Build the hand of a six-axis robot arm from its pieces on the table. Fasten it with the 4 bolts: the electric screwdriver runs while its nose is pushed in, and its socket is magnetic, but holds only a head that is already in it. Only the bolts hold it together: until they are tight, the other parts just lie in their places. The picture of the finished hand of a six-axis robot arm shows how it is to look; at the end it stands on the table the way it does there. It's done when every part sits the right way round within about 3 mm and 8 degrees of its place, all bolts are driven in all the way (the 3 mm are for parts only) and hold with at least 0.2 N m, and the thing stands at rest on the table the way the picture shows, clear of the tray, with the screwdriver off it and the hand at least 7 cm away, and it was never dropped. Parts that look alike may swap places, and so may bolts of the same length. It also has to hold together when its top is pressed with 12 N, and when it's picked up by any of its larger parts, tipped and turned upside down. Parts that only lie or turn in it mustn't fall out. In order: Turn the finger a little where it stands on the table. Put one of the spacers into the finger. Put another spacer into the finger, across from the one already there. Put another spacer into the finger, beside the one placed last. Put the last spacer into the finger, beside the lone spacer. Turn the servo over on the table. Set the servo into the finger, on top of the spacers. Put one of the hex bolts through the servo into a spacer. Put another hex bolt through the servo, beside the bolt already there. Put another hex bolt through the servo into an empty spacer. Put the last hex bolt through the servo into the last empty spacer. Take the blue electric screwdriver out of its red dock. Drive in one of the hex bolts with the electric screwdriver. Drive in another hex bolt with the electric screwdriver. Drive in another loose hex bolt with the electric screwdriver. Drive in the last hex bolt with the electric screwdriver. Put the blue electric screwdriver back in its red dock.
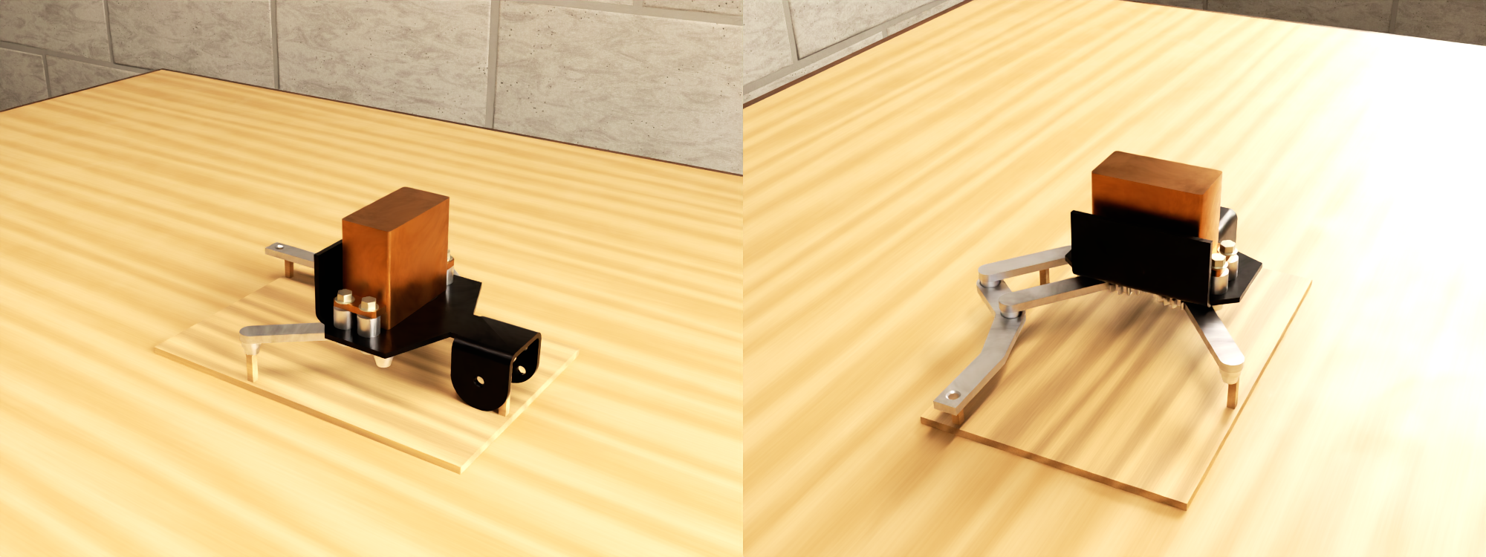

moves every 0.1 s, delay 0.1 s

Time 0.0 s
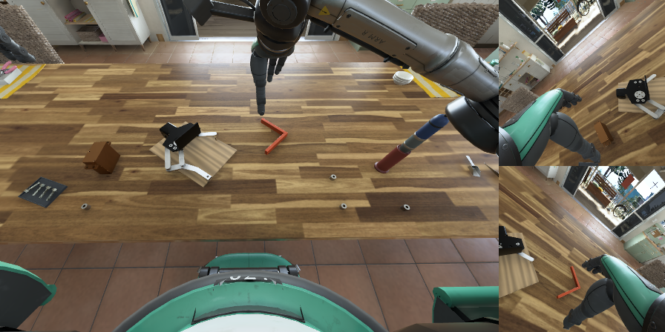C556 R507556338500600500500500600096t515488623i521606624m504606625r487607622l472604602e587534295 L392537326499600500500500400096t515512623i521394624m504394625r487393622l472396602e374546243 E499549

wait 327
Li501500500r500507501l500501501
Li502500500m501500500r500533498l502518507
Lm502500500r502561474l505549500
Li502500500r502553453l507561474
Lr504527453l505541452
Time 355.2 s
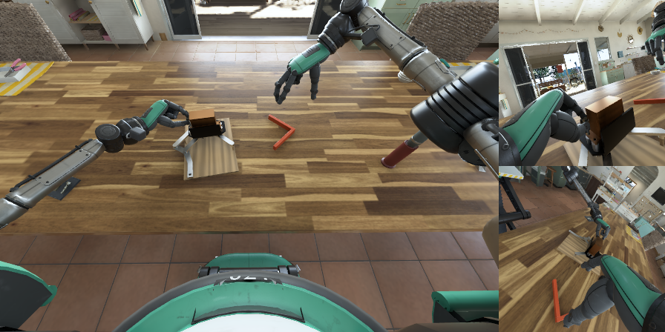C556 R538578365499599489402497482096t515490624i523603625m507604625r490540566l479539560e578537298 L446598364560570539486557419000t516463624i516442626m507455563r490457556l478458551e384567248 E499549

L500501500
hold
L500502500
L500502500
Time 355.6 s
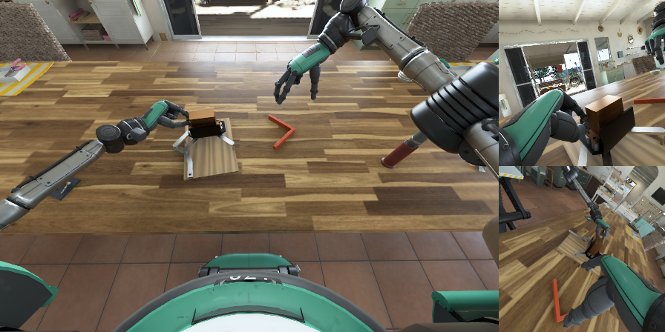C556 R538578365499599489402497482096t515490624i523603625m507604625r490540566l479539560e578537298 L446598364560570539486557419000t516463624i516442626m507455563r490457556l478458551e384567248 E499549

L500503500
L500504500
L500504499
hold
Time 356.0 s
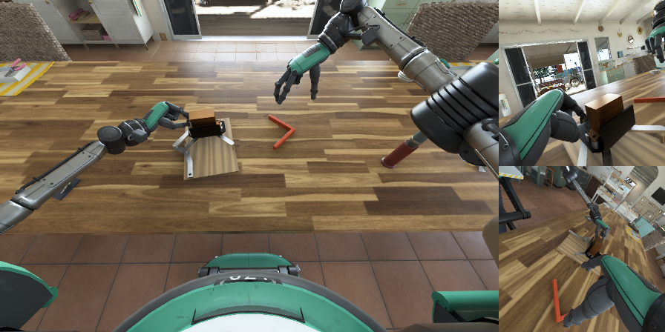C556 R538578365499599489402497482096t515490624i523603625m507604625r490540566l479539560e578537298 L446600364560570539486557419000t516463624i516442626m507455563r490457556l478458551e385568248 E499549

L501499499
L501498500i501511496
hold
Lt501491497
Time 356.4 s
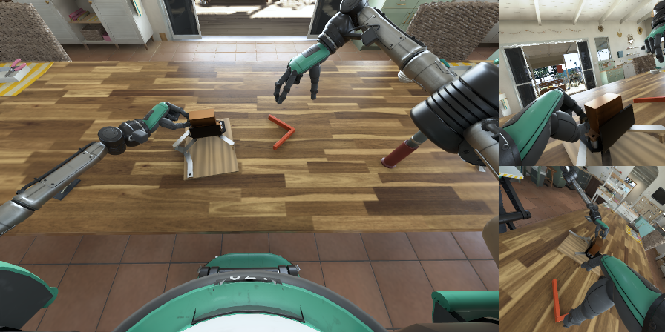C556 R538578365499599489402497482096t515490624i523603625m507604625r490540566l479539560e578537298 L446599364560570539486557419000t516463624i516442626m507455563r490457556l478458551e385568248 E499549

hold
hold
hold
L500500499t501495499i501505499
Lt500499500i500500501
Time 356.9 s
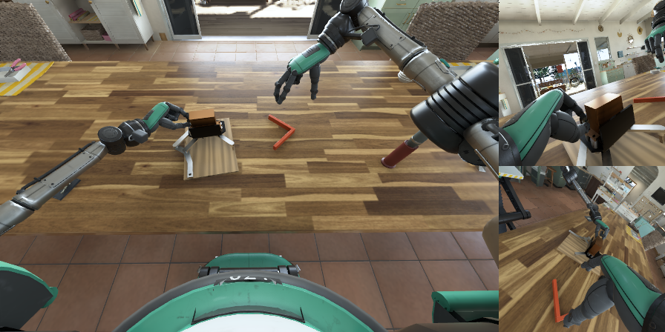C556 R538578365499599489402497482096t515490624i523603625m507604625r490540566l479539560e578537298 L446600364560570539486557419000t516463624i516442625m507455563r490457556l478458551e385568248 E499549

L500500498t500501500i500499500
L500500498t500502500i500499499
L500501498t500502500i500499499
Lt500503500i499497500
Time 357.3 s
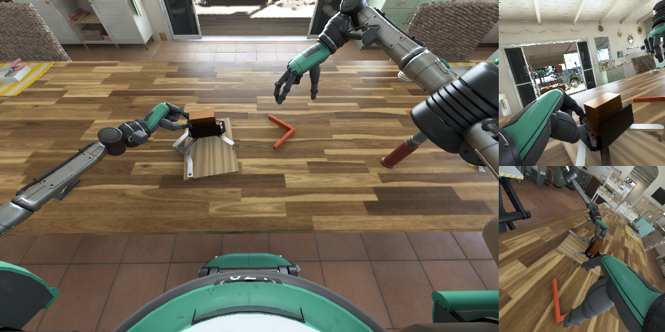C556 R538578365499599489402497482096t515490624i523603625m507604625r490540566l479539560e578537298 L446600363560570539486557419003t515466625i516440626m507455563r490457556l478458551e385568248 E499549

Lt500503500i499496500
Li500498500
Lt500502500m500502503r500501504l500501503
Lm500502505r500501503
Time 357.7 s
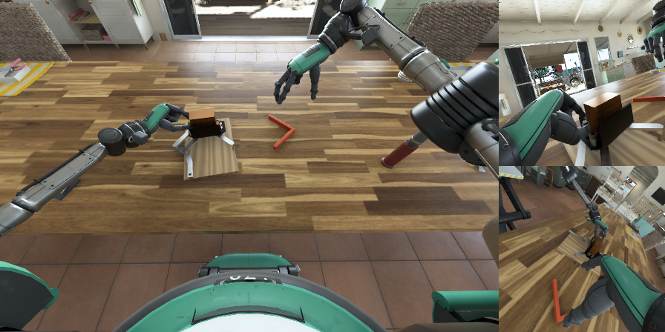C556 R538578365499599489402497482096t515490624i523603625m507604625r490540566l479539560e578537298 L446600363560570539486557419008t515469625i515437626m507455563r490457556l478458551e385569248 E499549

Lm500501508r500502506l501502506
Lr500501504
Lm500500504l500500503
Lm500500502r500500502l500500502
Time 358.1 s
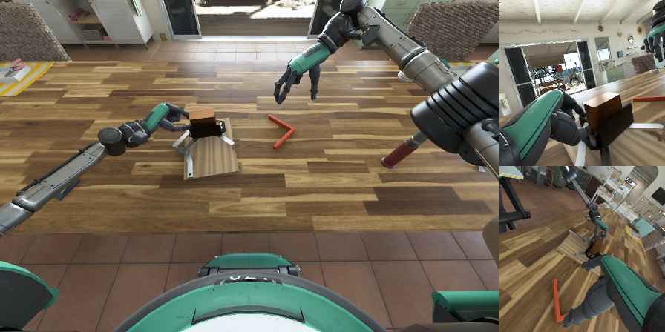C556 R538578365499599489402497482096t515490624i523603625m507604625r490540566l479539560e578537298 L446600363560570539486557419008t515470625i516437626m507457571r490459562l479461557e385569248 E499549

Lm500500502r500500502l500500502
Lr500500502
Lm499499502r500500502
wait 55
L496497499
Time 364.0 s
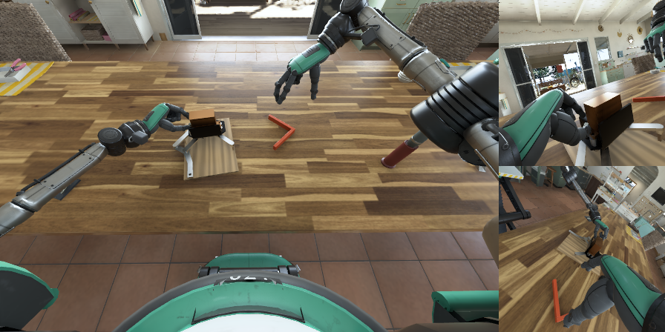C556 R538578365499599489402497482096t515490624i523603625m507604625r490540566l479539560e578537298 L446600363560570539486557419008t515470625i516437626m506456574r490459566l478460559e385569248 E499549

L489494498
L482487496e492489493
L478478495
L472474492498497502500
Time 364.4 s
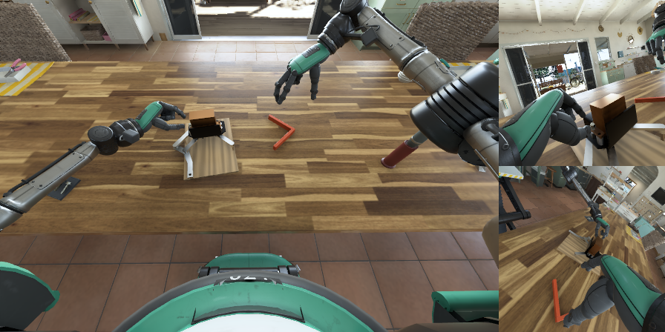C556 R538578366499599489402497482096t515490624i523603625m507604625r490540566l479539560e578538298 L441597362560570539486557419008t515470625i516437626m506456575r490459566l478460559e383567246 E499549

L465478487494493506500
L466487485492491508500
L475494488494492506500
L484500491495494505500
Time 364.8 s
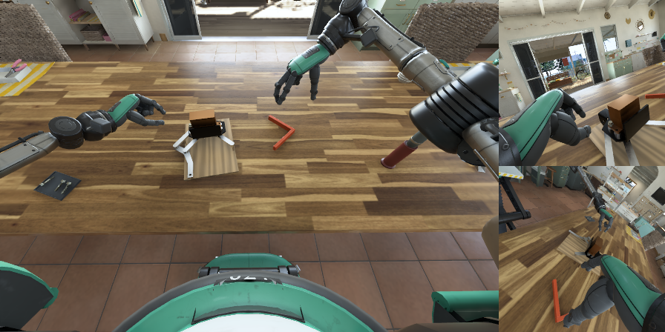C556 R538579366499599489402497482096t515490624i523603625m507604625r490540566l479539560e578538298 L428590358551577539490550414008t515470625i516437626m506456575r490459566l478460559e374549242 E499549

L486502493496495505500
L484501493496495505500
L486502491495495504500
L484501491494494505500
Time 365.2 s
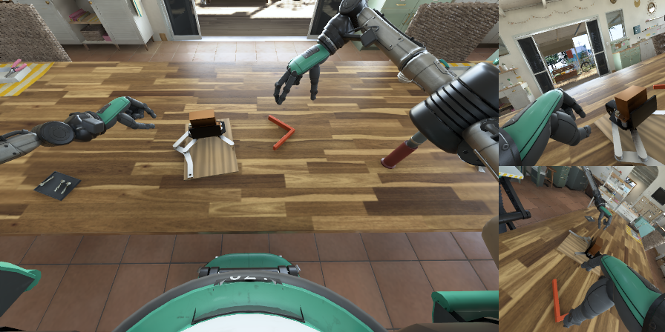C556 R538579366499599489402497482096t515490624i523603625m507604625r490540566l479539560e578537298 L422591355543582538493545411008t515470625i516437626m506456575r490459566l478460559e372537240 E499549

L477503488493490507500
L470504484491487510500
L463504481489485512500
L458506479487484514500
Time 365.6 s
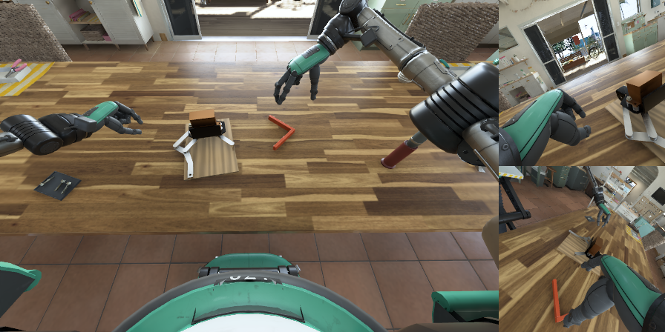C556 R538579366499599489402497482096t515490624i523603625m507604625r490540566l479539560e578538298 L411592349528590534502534406008t515470625i516437626m506456575r490459566l478460559e371531236 E499549

L455508478486483515500
L455509477486483515500
L455509477486483515500
L454510477486483515500
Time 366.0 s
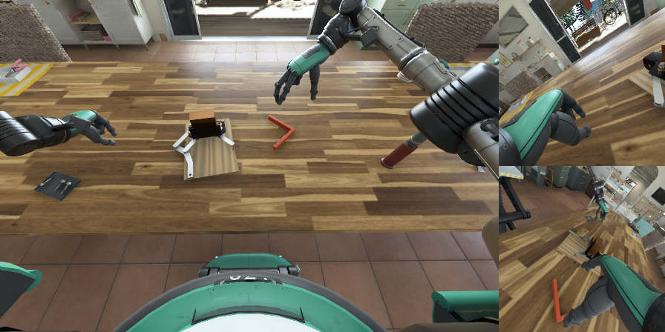C556 R538579366499599489402497482096t515490624i523603625m507604625r490540566l479539560e578537298 L391596340502598520519519404008t515470625i516437626m506456575r490459566l478460559e371524231 E499549

L454510478485482515500
L454510478485482515500
L454510478485482515500
L453510478485483515500
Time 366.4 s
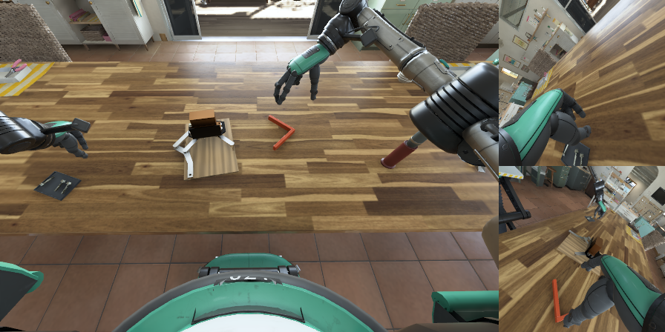C556 R538579366499599489402497482096t515490624i523603625m507604625r490540566l479539560e578538298 L371600331479598499540507409008t515470625i516437626m506456575r490459566l478460559e371523231 E499549

L454511479485483515500
L454513479485483515500
L459519481486484514500
L467526484489487511500
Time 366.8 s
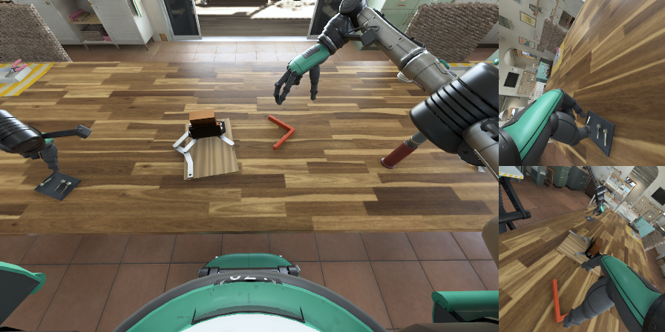C556 R538578366499599489402497482096t515490624i523603625m507604625r490540566l479539560e578537298 L351604321463589473561501420008t515470625i516437626m506456575r490459566l478460559e370529235 E499549

L479529489493492507500
L491527494496496504500
L499519498
L501509500
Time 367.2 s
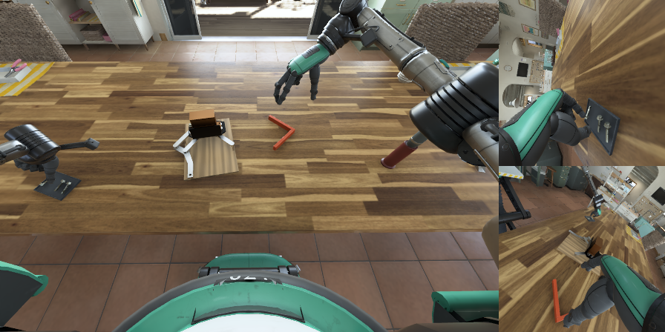C556 R538579366499599489402497482096t515490624i523603625m507604625r490540566l479539560e578538298 L344614317459583462569501427008t515470625i516437626m506456575r490459566l478460559e372538239 E499549

hold
hold
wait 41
L500500500502500498500
L499501500505501494500
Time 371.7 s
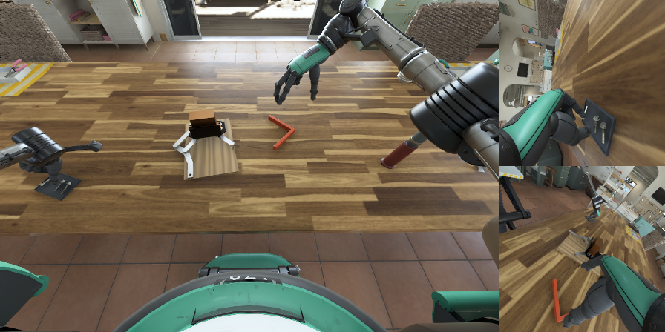C556 R538579366499599489402497482096t515490624i523603625m507604625r490540566l479539560e578537298 L344615317459583462569501427008t515470625i516437626m506456575r490459566l478460559e372539240 E499549

L498502499510501490500
L497503499514500486500
L498504499514500485500
L498505499512500487500
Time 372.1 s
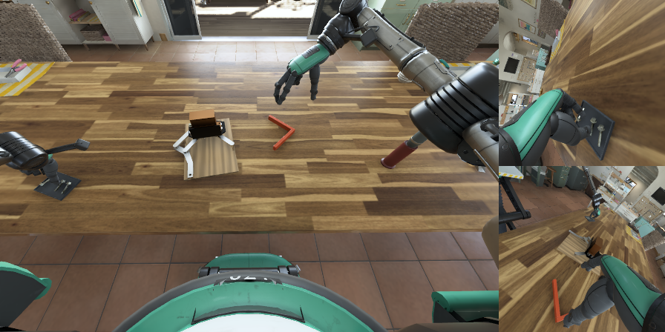C556 R538579366499599489402497482096t515490624i523603625m507604625r490540566l479539560e578537298 L344617318472593475568501427008t515470625i516437626m506456575r490459566l478460559e371533236 E499549

L499508499508500492500
L499509500504500496500
L500508500
hold
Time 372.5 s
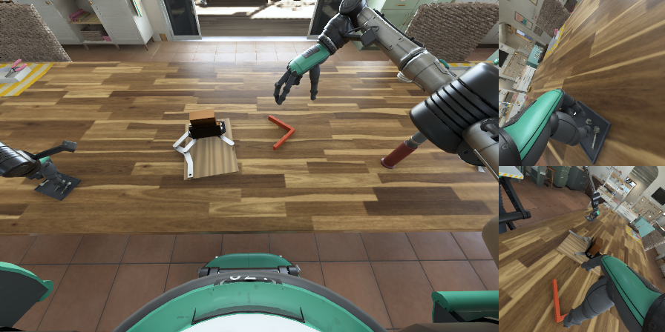C556 R538579366499599489402497482096t515490624i523603625m507604625r490540566l479539560e578538298 L344620318482597484568500427008t515470625i516437626m506456575r490459566l478460559e370529234 E499549

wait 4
L500500500
L500501500
L500503500
L500503500
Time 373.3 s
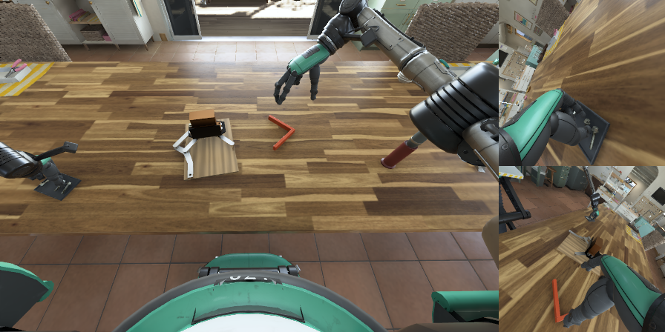C556 R538579366499599489402497482096t515490624i523603625m507604625r490540566l479539560e578537298 L344621318482597484568500427008t515470625i516437626m506456575r490459566l478460559e371530234 E499549

L500500500
Lt500499500
Li499500500
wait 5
Lt501500499
hold
hold
hold
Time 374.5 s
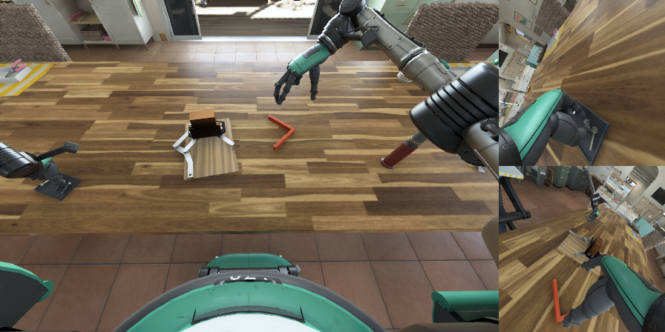C556 R538579366499599489402497482096t515490624i523603625m507604625r490540566l479539560e578538298 L344621318482597484568501427008t515469624i515437626m506456575r490459566l478460559e370530234 E499549

hold
Lt499500501
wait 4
Lt500499500i500502500
Lt500494500i501506500
Li501506500
Lt500494500i501507500
Lt500498499i500503499
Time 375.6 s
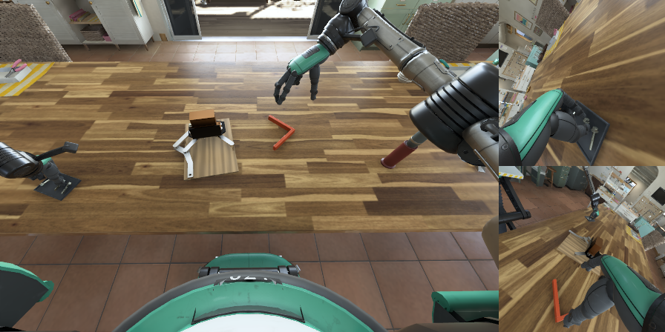C556 R538579366499599489402497482096t515490624i523603625m507604625r490540566l479539560e578538298 L343621318482597484568501427002t515465625i516441626m506456575r490459566l478460559e370530234 E499549

Lt501494497i501507497m500500499r500500499
Lt502489496i502511496m501500497r500500497l500500497
Ll501500497
Lt501489497m500500497r500500497
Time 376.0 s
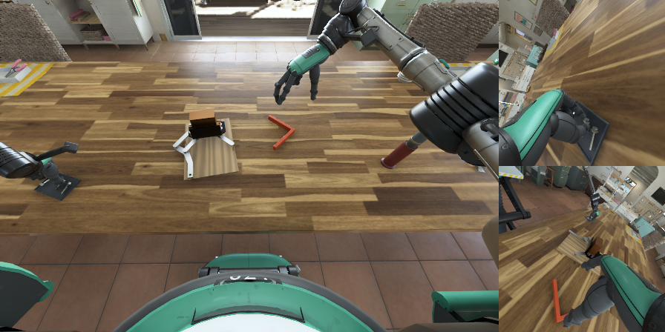C556 R538579366499599489402497482096t515490624i523603625m507604625r490540566l479539560e578538298 L343621318482597484568501427000t515465624i516443626m506456573r490459564l478460557e371530234 E499549

Lm500500497r500500497l501499498
Lm500500497l500500498
Lt501490497m500500497r500500497l500500498
Lm500500497l500500498
Lm500500497r500499497l500499498
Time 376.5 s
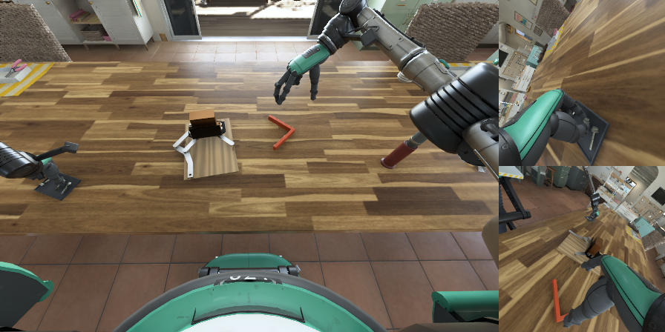C556 R538579366499599489402497482096t515490624i523603625m507604625r490540566l479539560e578537298 L343621318482597484568501427000t515464624i516443626m506456568r490460560l479460554e370530234 E499549

Lm500500497l500499498
Lm500500497r500499498l500499498
Lm500500497r500499499
Lm500499498l500499499
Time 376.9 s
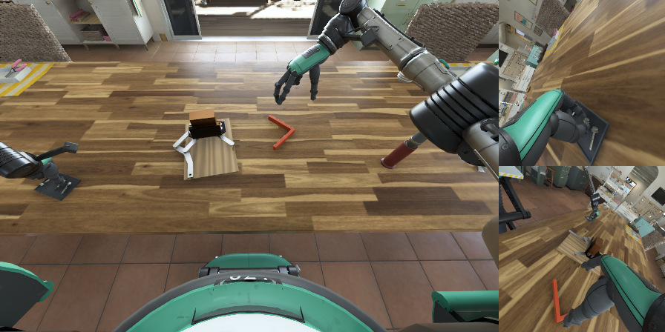C556 R538579366499599489402497482096t515490624i523603625m507604625r490540566l479539560e578537298 L343621318482597484568501427000t515464624i516443626m507456565r490459557l478459552e370530234 E499549

Lr499499499
Lr499499499
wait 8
Lt502490497
hold
hold
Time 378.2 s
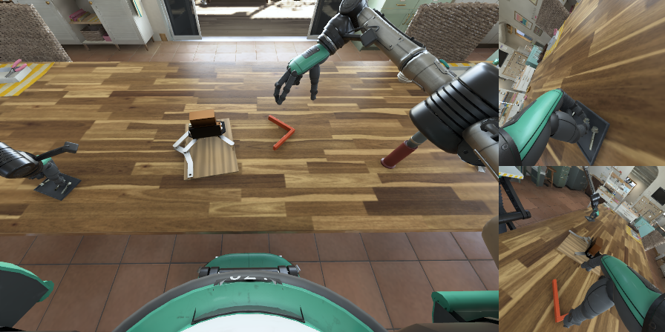C556 R538579366499599489402497482096t515490624i523603625m507604625r490540566l479539560e578537298 L343621318482597484568501427000t515464624i516443626m507455563r490457556l478458551e370530234 E499549

hold
Lt501490497
hold
L500499500
L500494500
L500487501
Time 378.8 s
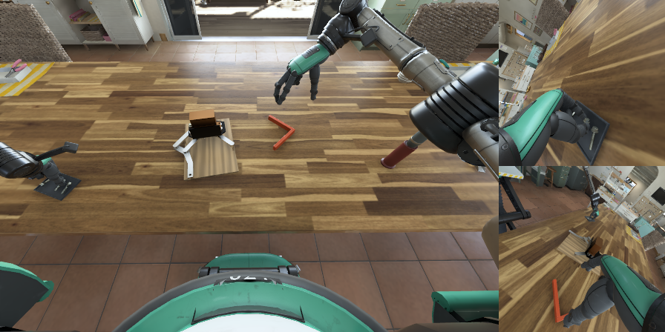C556 R538579366499599489402497482096t515490624i523603625m507604625r490540566l479539560e578538298 L344621318482597484568500427000t515464624i516443626m507455563r490457556l478458551e370530234 E499549

L503484510i501510496
L508488520
L512494530
L513498535
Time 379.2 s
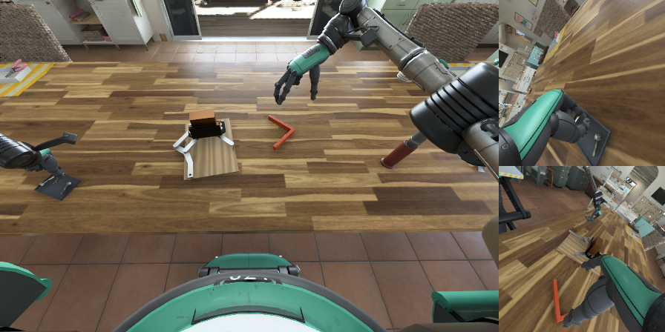C556 R538578366499599489402497482096t515490624i523603625m507604625r490540566l479539560e578538298 L346616324482597484568500427000t515464624i516443625m507455563r490457556l478458551e371531235 E499549

L510504528
L506509516
L503511506
L502511501
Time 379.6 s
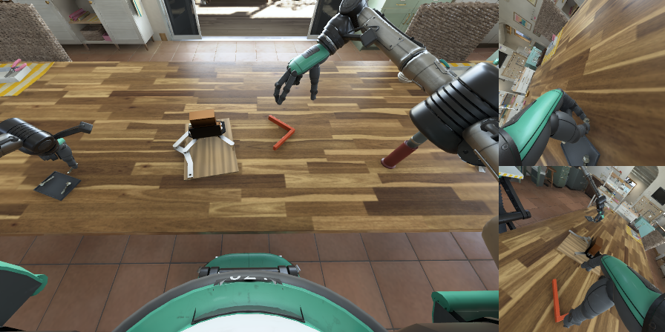C556 R538579366499599489402497482096t515490624i523603625m507604625r490540566l479539560e578537298 L349618333482597483568500427000t515464624i516443625m507455563r490457556l478458551e372541241 E499549

L500508499
hold
hold
hold
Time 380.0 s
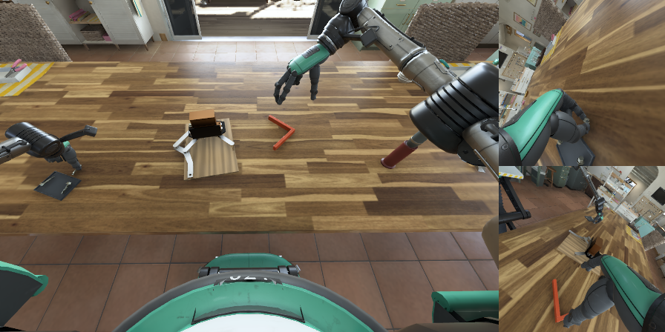C556 R538579366499599489402497482096t515490624i523603625m507604625r490540566l479539560e578537298 L349621333482597484568500427000t515464624i516443625m507455563r490457556l478458551e373543242 E499549

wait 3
L500501500
L500502500
L501502500
L501502500
hold
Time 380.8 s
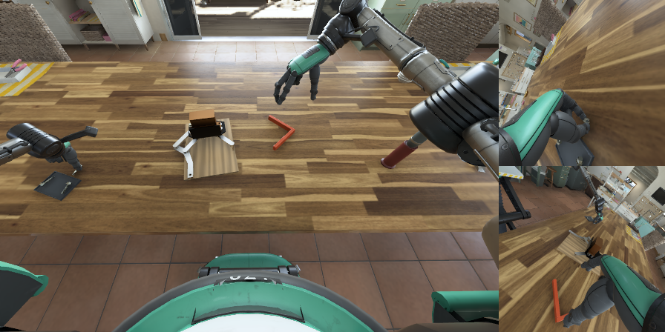C556 R538579366499599489402497482096t515490624i523603625m507604625r490540566l479539560e578538298 L349622333482597484568501427000t515464624i516443625m507455563r490457556l478458551e373544243 E499549

L500500500
hold
hold
hold
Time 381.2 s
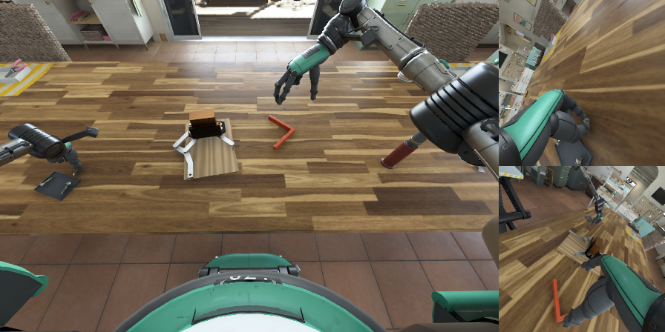C556 R538579366499599489402497482096t515490624i523603625m507604625r490540566l479539560e578537298 L349622333482597484568501427000t515464624i516443625m507455563r490457556l478458551e373544243 E499549

Lt501493498i501507498
Lt500498499i500502499
Lt500501500i500499500
Lt500501500i500499500
Lt500502500i500498500
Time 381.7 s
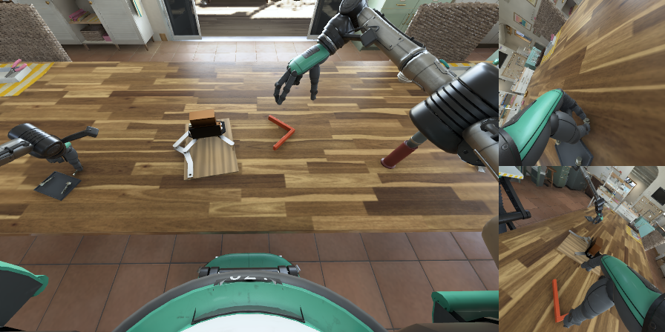C556 R538579366499599489402497482096t515490624i523603625m507604625r490540566l479539560e578537298 L349622333482597484568501427003t515466624i516442625m507455563r490457556l478458551e373544243 E499549

Lt500502500i499498500
Lt500503500i499497500
Lm500502503r500500503l500502503
Li500498500m500501504r500501504l500501503
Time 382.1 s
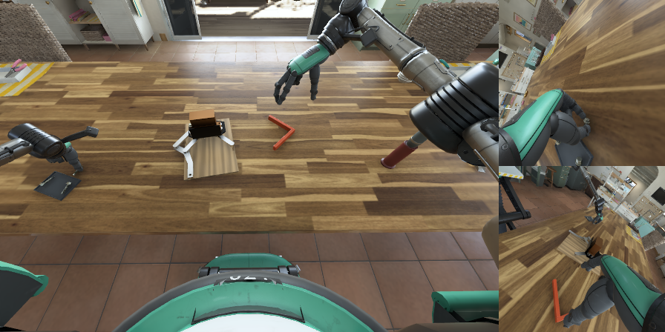C556 R538579366499599489402497482096t515490624i523603625m507604625r490540566l479539560e578537298 L349622333482597484568501427007t515468624i515439626m507455563r490457556l478458551e373544243 E499549

Lm500501507r500502507l501502506
Lm500500505l501500503
Lr500499503l500500503
Lm500500502r500500502l500500502
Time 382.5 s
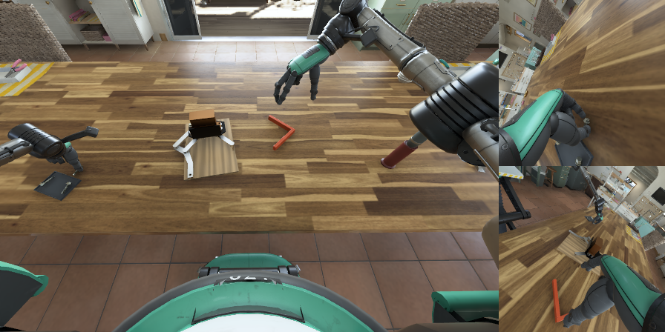C556 R538579366499599489402497482096t515490624i523603625m507604625r490540566l479539560e578537298 L349622333482597484568501427007t515469624i515437626m507456570r490459563l478460557e373544243 E499549

Lm500500502r500500502
Lm500500502
Lm499500502r500501501l500500501
Lm499500502
L500496500m500500502l500501501
L500492500499500501500l501501501
L501489501496500504500
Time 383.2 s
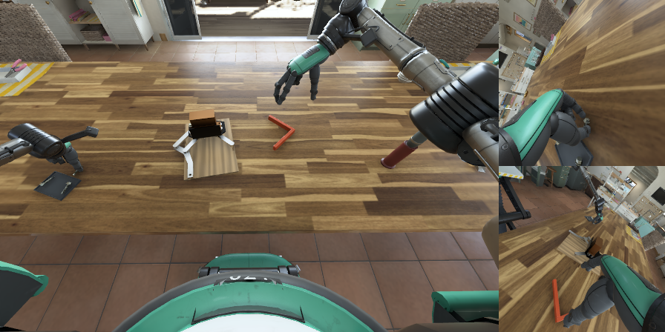C556 R538579366499599489402497482096t515490624i523603625m507604625r490540566l479539560e578538298 L349622333482597484568500427007t515469624i516437626m506457574r490460566l478460559e373544243 E499549

L502490501492500508500
L503492502488501512500
L503493502485500515500
L503495502487500514500
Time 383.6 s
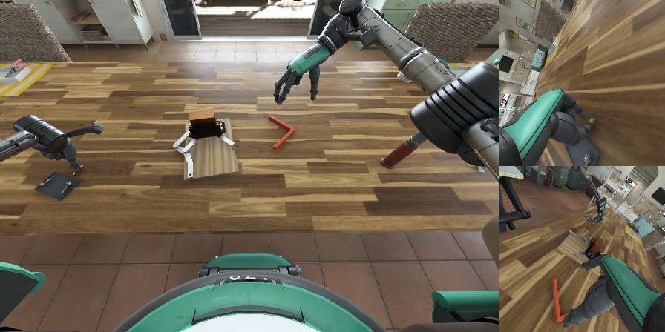C556 R538578366499599489402497482096t515490624i523603625m507604625r490540566l479539560e578538298 L350617333472593475568500426007t515469624i516437626m507457574r490460566l479461560e374546246 E499549

L502496501490500510500
L501497500494500506500
hold
hold
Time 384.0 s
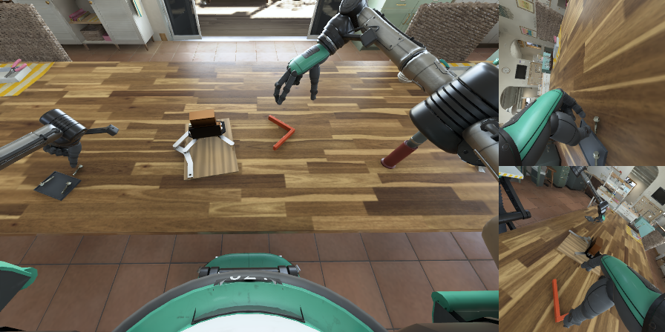C556 R538579366499599489402497482096t515490624i523603625m507604625r490540566l479539560e578537298 L350615333459583462568500426007t515469624i516437626m507457574r490460566l479461560e377551251 E499549

hold
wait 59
L500502501498500503500
L501505502493500507500
L502509502488500512500
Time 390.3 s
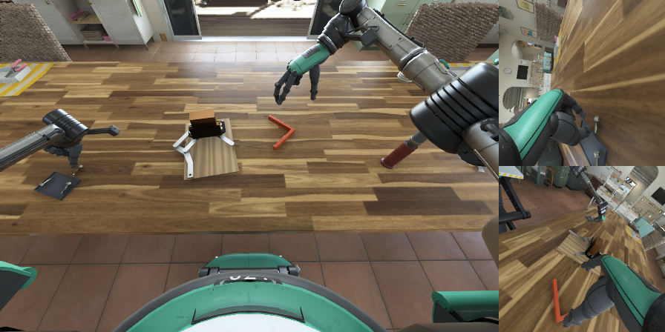C556 R538578366499599489402497482096t515490624i523603625m507604625r490540566l479539560e578538298 L350616334458582461568500427007t515469624i516437626m507457574r490460566l479461560e378552252 E499549

L502512503485500516500
L502515503487500514500
L502515502492501509500
L500510500
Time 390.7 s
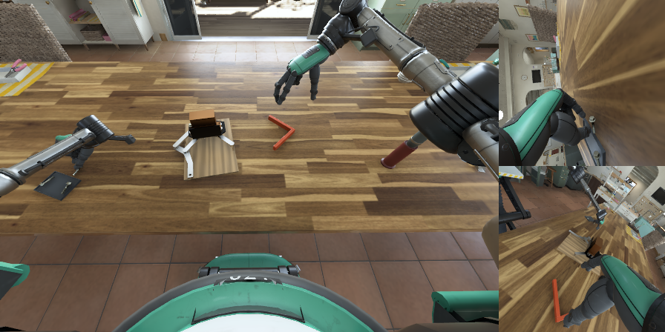C556 R538579366499599489402497482096t515490624i523603625m507604625r490540566l479539560e578537298 L350620334444565448568500427007t515469624i516437626m507457574r490460566l479461560e385559261 E499549

L500505499
hold
L501500499500500500500
hold
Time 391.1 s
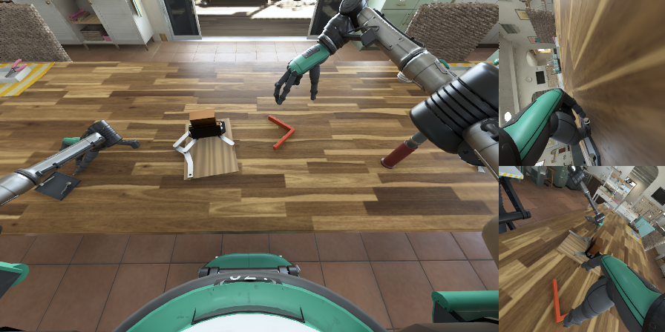C556 R538578366499599489402497482096t515490624i523603625m507604625r490540566l479539560e578538298 L350622334442561447568500426007t515469624i516437626m507457574r490460566l479461560e387561262 E499549

L500500500
hold
L500502500
L500503500
L500504500
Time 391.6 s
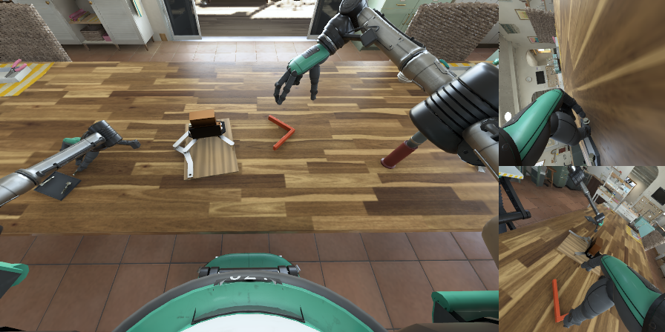C556 R538579366499599489402497482096t515490624i523603625m507604625r490540566l479539560e578537298 L350623334442561447568500426007t515469624i516437626m507457574r490460566l479461560e387561262 E499549

L500500500
hold
hold
hold
